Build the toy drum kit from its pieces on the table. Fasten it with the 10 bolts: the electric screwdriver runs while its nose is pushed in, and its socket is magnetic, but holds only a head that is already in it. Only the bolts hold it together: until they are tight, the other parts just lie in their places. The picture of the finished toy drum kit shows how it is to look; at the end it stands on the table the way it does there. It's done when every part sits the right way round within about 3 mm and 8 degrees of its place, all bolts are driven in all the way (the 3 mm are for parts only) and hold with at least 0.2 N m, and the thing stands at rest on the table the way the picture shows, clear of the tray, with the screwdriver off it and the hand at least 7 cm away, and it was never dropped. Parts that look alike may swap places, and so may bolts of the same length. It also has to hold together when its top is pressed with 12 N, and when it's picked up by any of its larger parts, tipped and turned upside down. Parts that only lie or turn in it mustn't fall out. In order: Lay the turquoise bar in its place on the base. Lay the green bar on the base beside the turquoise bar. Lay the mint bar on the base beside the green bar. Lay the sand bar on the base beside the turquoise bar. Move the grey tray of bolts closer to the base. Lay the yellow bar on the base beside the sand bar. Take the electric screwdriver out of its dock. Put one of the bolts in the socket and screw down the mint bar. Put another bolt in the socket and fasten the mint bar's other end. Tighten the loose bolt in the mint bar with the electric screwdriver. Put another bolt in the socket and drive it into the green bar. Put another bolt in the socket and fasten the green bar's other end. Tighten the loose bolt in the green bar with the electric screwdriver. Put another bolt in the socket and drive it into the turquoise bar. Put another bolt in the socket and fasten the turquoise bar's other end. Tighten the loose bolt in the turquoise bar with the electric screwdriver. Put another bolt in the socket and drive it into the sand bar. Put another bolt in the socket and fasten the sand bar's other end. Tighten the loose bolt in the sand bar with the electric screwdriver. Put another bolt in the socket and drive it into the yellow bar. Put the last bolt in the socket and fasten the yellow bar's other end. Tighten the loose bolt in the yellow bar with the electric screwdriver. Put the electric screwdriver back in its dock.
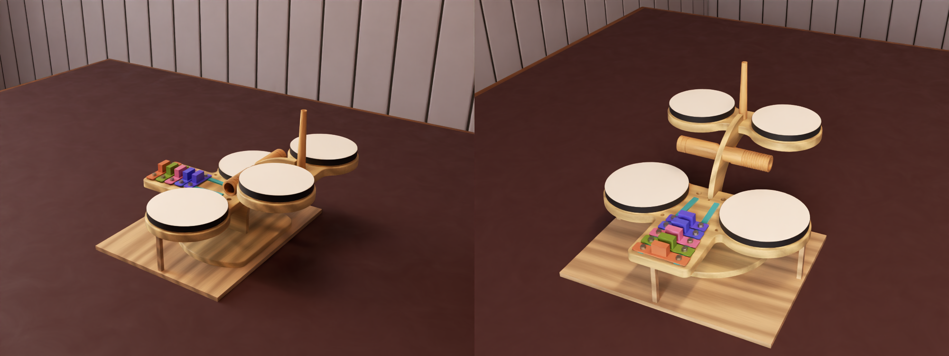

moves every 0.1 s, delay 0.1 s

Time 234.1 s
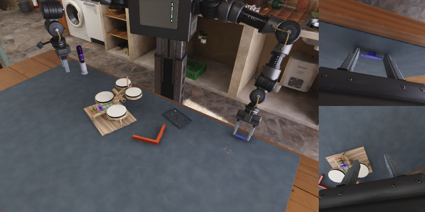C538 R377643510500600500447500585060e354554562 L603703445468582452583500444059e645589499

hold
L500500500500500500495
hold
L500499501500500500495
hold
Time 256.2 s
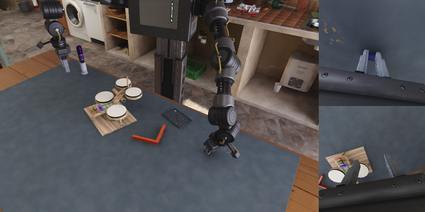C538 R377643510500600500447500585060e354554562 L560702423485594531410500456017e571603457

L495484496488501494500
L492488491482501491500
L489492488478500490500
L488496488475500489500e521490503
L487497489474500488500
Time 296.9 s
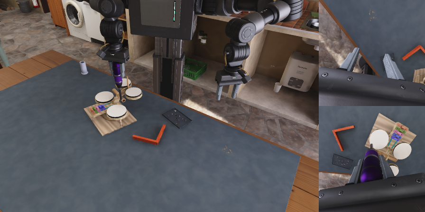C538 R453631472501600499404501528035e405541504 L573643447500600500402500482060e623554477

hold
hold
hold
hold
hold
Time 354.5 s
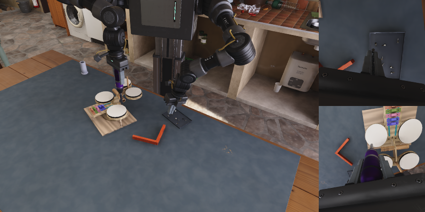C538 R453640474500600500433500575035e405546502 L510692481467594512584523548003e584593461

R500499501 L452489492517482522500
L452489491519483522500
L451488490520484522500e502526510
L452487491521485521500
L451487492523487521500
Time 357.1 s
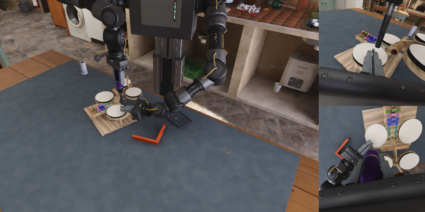C538 R453640474500600500433500575035e405546502 L451680473408523533534500594003e565628476

R496505497
R497503498
R499501500 L500499501
R500501501
R500501501
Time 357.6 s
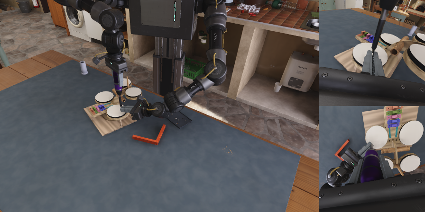C538 R452643473500600500433500575035e404548502 L451680473408523533534500594003e565628476

R500501500500499500500
R499501500500491500500
R499500501500481500500
R499500501500476500500
R499499501500474500500e502494501
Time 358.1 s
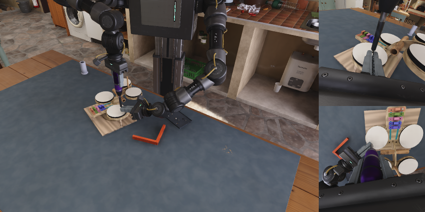C538 R452643473500600500422500562035e404548502 L451680473408523533534500594002e565628476

R500500500500474500500
R500500500499474500500 L501499500
R500500500499474500500
R500499500499474500500
R500499500500474500500e503494501
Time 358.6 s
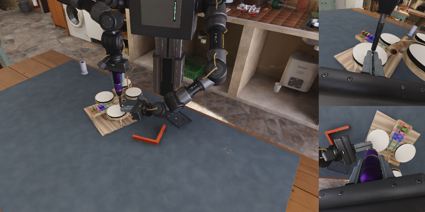C538 R451644473500600500402500521035e405546502 L451680473408523533534500594003e566628476

R500499499500474500500
R500500499499474500500
R500499500499474500500
R500499500499474499500
R500499500499475499500e502494501
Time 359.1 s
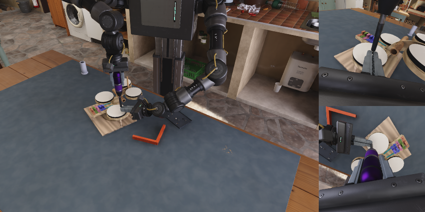C538 R451644473500600501403500476035e406544502 L451680473408523533534500594002e566628476

R500499500499475500500
R501499500499475500500
R501500500500483500500
hold
hold
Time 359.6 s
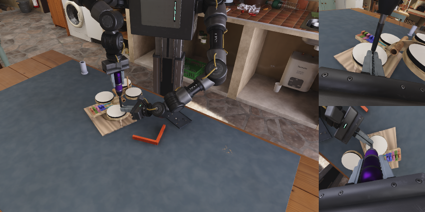C538 R451644473500600501419500442035e408542502 L451680473408523533534500594003e566628476

R500499500499500499500
hold
hold
hold
hold
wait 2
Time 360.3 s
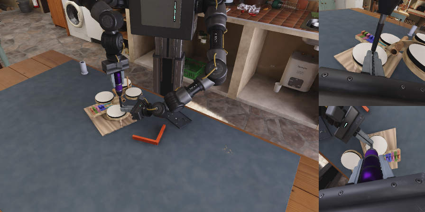C538 R451644473500600500419500442035e407542503 L451680473408523533534500594003e566628476

R500498500
R500497501
hold
hold
R500498500
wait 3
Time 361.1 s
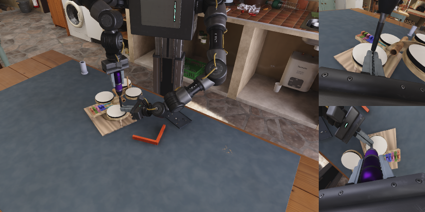C538 R451643473500600500419500442035e407541503 L451680473408523533534500594003e566628476

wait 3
R500501501
R500503501500504500500
R500502500500513500500
R500500500500521500500
R501500500500526500500
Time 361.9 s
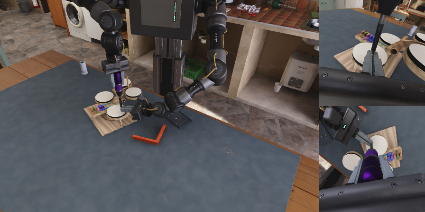C538 R451644473500600500411500455035e407543503 L451680473408523533534500594003e566628476

R501500500499527500500
R501500500499526500500e499503499
R501499500499525500500
R501500500499526500500
R501500500500526500500
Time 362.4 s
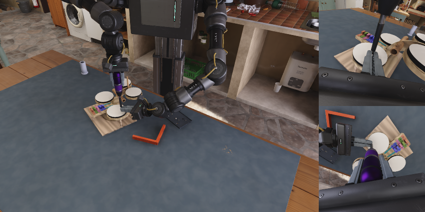C538 R451644473500600500400500500035e406545502 L451680473408523533534500594003e565627476

R501500500500526500500
R501499500499526500500
R501499500499526499500
R501499500499526499500e497503501
R501500500499526499500
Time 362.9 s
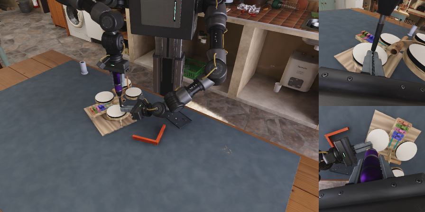C538 R452644473500600501410500545035e405547502 L451680473408523533534500594003e566628476

R501499500499525500500
R501499500499526500500
R501499500499522499500
R500499500499513499500
hold
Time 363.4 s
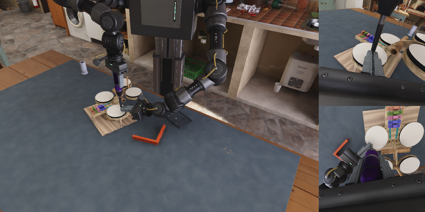C538 R452644473500600500433500575035e404549502 L451680473408523533534500594002e566628476

hold
hold
hold
hold
hold
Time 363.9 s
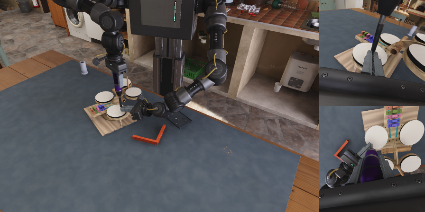C538 R452644473500600500434500575035e404549502 L451680473408523533534500594002e566628476

hold
hold
R501497500
hold
R500497500
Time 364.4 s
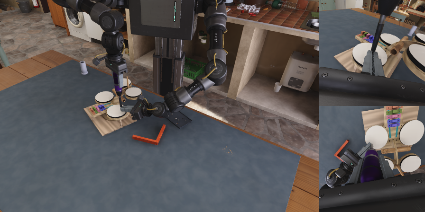C538 R452644473500600500434500575035e404549502 L451680473408523533534500594002e566628476

hold
hold
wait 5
R501498500
R501495500
R501491501
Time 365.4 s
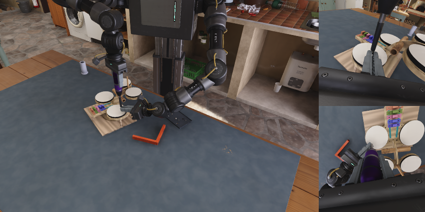C538 R452643473500600500434501575035e404549502 L451680473408523533534500594003e566628476

R503490503
R505493505
R505496504
L500500500
hold
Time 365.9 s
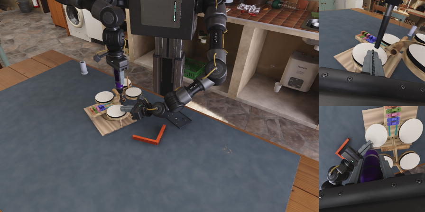C538 R453640474500600499434501575035e404547502 L451680473408523533534500594003e566628476

hold
hold
R500499501 L500500501
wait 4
R499500500
R497503498
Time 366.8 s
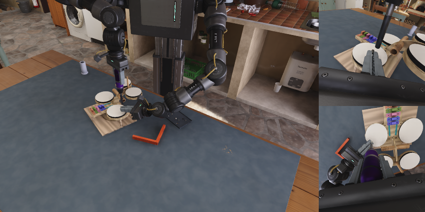C538 R453641474500600499434501575035e404547502 L451680473408523533534500594003e565628476

R496505497
R496505498
R497504499
R498502499
R500501500
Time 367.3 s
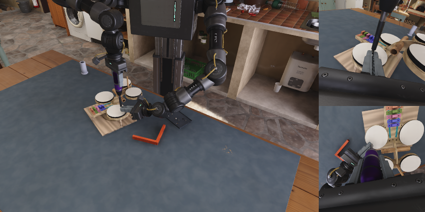C538 R451643473500600500434500575035e403549502 L451680473408523533534500594003e565628476

R501501501 L500499500
R501501501500496500500e503497499
R500500500500487500500
R500499500500478500500
R500500501500474500500
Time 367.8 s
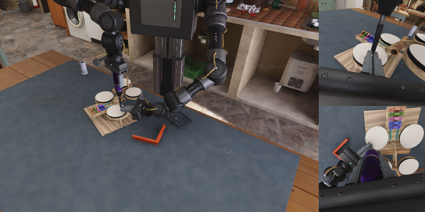C538 R452644473500600500426500567035e404548502 L451680473408523533534500594003e565627476

R500499501500474500500 L500499501
R500500501500474500500
R500500500500474500500
R500500501500474500500
R500500501500474500500e502494501
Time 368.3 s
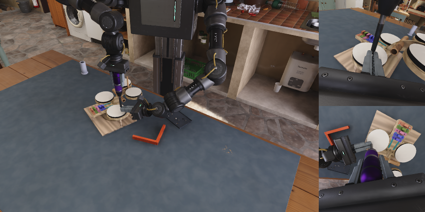C538 R451644473500600500403500522035e405547502 L451680473408523533534500594003e565627476

R500501501499474500500
R500501500500475500500
R500500500500474500500
R500500500500474500500
R500501501500474500500
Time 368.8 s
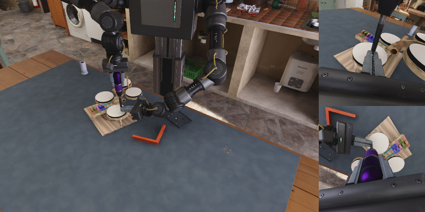C538 R451644474500600500403500477035e406544502 L451680473408523533534500594003e565628476

R500501500500474499500e503495501
R500501500500474499500
R500500500500478499500
R500500500499487500500
hold
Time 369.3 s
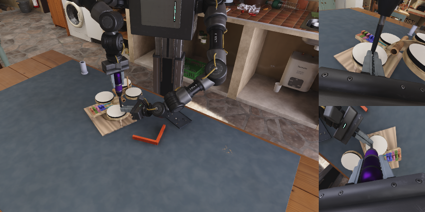C538 R451644474500600500418500443035e407542502 L451680473408523533534500594003e566628476

hold
hold
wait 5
R500498500
hold
R501498500
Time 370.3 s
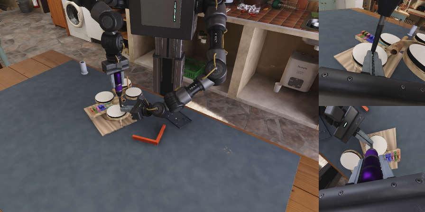C538 R451644474500600500419500442035e407542503 L451680473408523533534500594003e566628476

R501499500
R501500500
R501501500500505499500
R501501500500514499500
R501500500500522499500
R501500501499526500500
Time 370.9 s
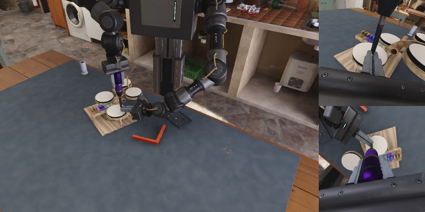C538 R451644473500600500412500452035e407543502 L451680473408523533534500594003e566628476

R501500501499526500500
R501500501499526499500
R501500500500526499500e498504500
R501501500500526499500
R501501500500526500500
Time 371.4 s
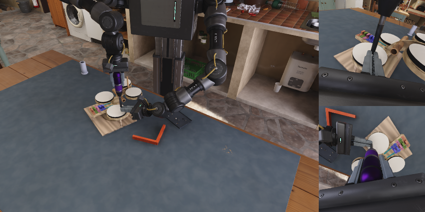C538 R451644474500600500400500496035e406545502 L451680473408523533534500594003e566628476

R501500500499526500500
R501500500499526500500
R501500500500526499500
R500501500500526499500
R501501500499526500500e499503499
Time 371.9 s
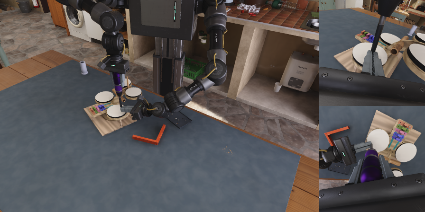C538 R452644473500600500409500541035e405548502 L451680473408523533534500594002e566628476

R501501500499526500500
R500500500500525500500
R500500500500521499500
R500500500500512500500
hold
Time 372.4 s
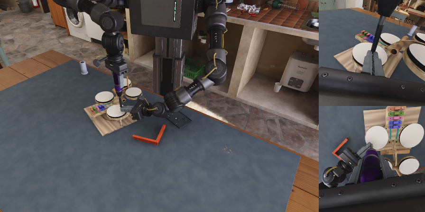C538 R452644473500600500433500574035e404549502 L451680473408523533534500594002e565628476

hold
hold
hold
hold
hold
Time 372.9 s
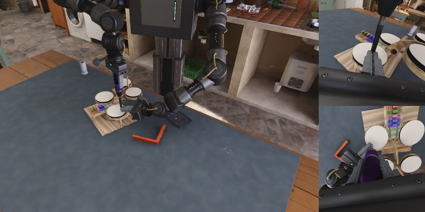C538 R452644473500600500434500575035e404550501 L451680473408523533534500594002e565628476

hold
R500499500
R500497500
R500496500
hold
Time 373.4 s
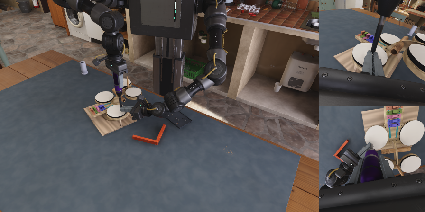C538 R452644473500600500434500575035e404549502 L451680473408523533534500594002e565628476

hold
R500498500
hold
hold
hold
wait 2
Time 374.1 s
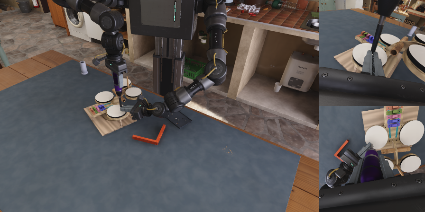C538 R452644473500600500434500575035e404549502 L451679473408523533534500594003e565628476

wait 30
L500501500500500500507
hold
hold
L500499501
R500498501
R500493501
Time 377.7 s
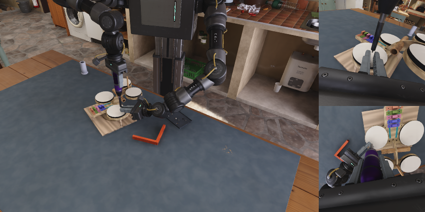C538 R452644473500600500434500575035e404549502 L451680473408523533534500594009e565628476

R499488501500499500500
R496488500500493500500
R491492501500486500500
R486497501500479500500 L500501500
R483500501500474500500e489493508 L500503500
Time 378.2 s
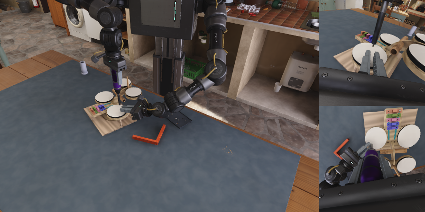C538 R449640473500600500424500566035e401546504 L451680473408523533534500594009e565628476

R481501501500471500500 L499504500
R482500501500470500500 L500504501
R482499501500470500500 L500503501
R481499500500470500500 L501504501
R481499500500471500500 L500504500
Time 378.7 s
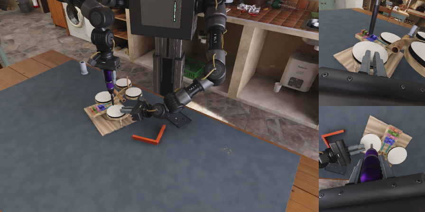C538 R440641474500600500402500520035e396544508 L451682473408523533534500594009e565629477

R481499500500470500500e490493508 L500504500
R482499501500470500500
R482500501499470500500 L500502500500500499500
R482501501499471500500 L501502500
R481501500500472500500
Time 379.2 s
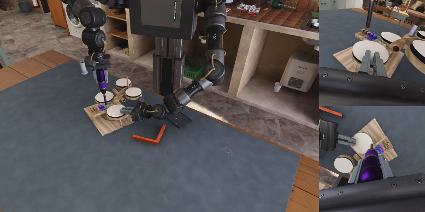C538 R431641474500600499405500469035e391542512 L451682473408522533534500594009e564629477

R480503500501478500500
R479505499500485500500
R478508500500492500500e485511507
R478510500500496500500
R479510500
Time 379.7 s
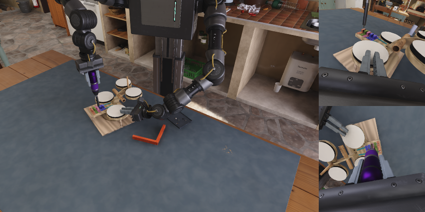C538 R421644474500600500418500443035e386543514 L451682473408522533534500594009e564629477

R482509500
R489505500
hold
hold
hold
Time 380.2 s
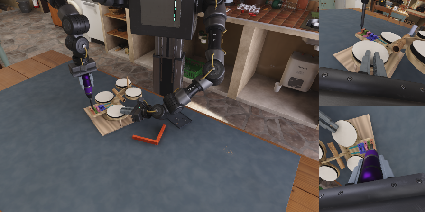C538 R414648474500600500418500442035e382547516 L451682473408522533534500594009e564629478

R500498500
hold
hold
hold
hold
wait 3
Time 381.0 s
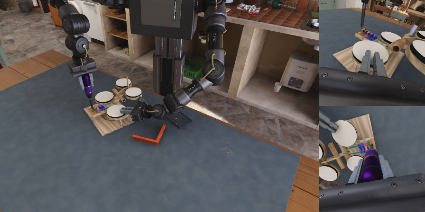C538 R414648474500600500418500442035e382547516 L451682473408522533534500594009e564629477

hold
hold
hold
hold
hold
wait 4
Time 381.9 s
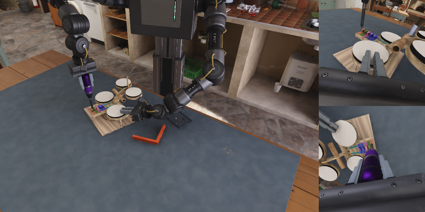C538 R414648474500600500418500442035e382547516 L451682473408522533534500594009e564629477

hold
hold
hold
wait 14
R501500500
R503504497
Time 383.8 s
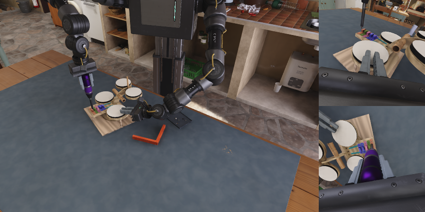C538 R414648474500600500418500442035e382547516 L451682473408522533534500594009e564629478

R504507495
R503508496
R501506498
R500504500
R500502500
